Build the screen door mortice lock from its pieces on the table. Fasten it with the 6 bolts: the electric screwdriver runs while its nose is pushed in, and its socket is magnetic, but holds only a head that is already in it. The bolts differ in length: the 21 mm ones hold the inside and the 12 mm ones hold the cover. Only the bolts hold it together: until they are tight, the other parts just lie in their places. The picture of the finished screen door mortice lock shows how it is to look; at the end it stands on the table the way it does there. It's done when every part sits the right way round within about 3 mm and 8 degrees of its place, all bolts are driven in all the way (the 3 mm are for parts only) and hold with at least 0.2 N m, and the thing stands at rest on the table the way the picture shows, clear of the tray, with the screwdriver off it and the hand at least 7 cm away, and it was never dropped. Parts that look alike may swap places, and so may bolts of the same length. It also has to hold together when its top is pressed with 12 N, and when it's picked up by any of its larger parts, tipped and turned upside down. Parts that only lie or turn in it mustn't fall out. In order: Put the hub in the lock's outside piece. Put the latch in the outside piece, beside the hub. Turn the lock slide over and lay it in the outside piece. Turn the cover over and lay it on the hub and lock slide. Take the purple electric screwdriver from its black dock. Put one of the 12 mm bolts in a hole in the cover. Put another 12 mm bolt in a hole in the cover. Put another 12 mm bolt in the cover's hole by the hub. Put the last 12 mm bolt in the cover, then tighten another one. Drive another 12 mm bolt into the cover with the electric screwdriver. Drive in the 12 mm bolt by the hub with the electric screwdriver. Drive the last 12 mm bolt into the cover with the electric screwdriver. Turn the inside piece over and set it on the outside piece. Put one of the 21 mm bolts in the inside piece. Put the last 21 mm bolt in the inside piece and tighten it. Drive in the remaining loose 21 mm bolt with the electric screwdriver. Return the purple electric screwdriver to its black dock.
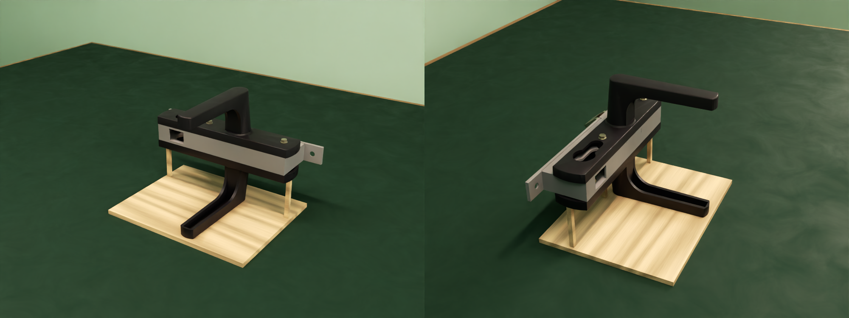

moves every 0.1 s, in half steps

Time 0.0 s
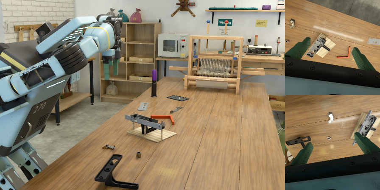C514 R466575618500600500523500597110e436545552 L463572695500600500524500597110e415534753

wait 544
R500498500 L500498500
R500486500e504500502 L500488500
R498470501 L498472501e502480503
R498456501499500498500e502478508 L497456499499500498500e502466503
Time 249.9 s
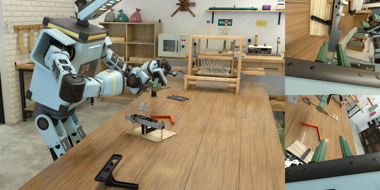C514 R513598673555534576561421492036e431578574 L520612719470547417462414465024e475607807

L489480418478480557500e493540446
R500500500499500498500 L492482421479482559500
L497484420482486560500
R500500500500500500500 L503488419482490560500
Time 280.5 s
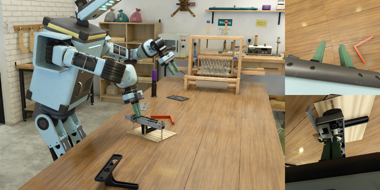C514 R498638667529592475565500576004e470567607 L555596762556582487440529425036e480578826

hold
hold
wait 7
R498502501
hold
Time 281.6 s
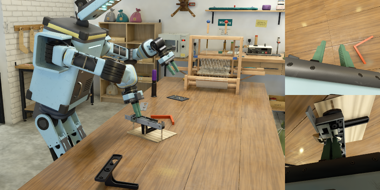C514 R498638667529593475566500576003e469567607 L555596762556582487440529425036e480578826

R497504502
R497502502
hold
R497504502
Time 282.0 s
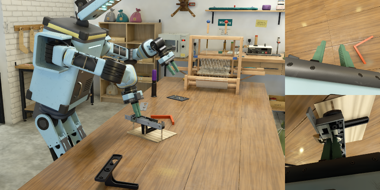C514 R497638667529592475566500575004e470567607 L555596762556582487440529425036e480578826

hold
R497502502
R498502501
hold
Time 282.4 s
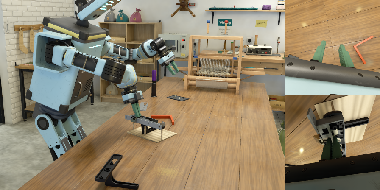C514 R497639667529593475566500576004e470567608 L555596762556582487440529425036e480579826

R502502499
hold
hold
R500502500
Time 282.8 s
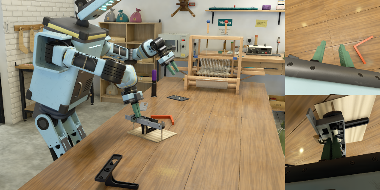C514 R497639667529593475565500576003e470567607 L555596762556582487440529425036e480578826

hold
R498504501
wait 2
R500504500
hold
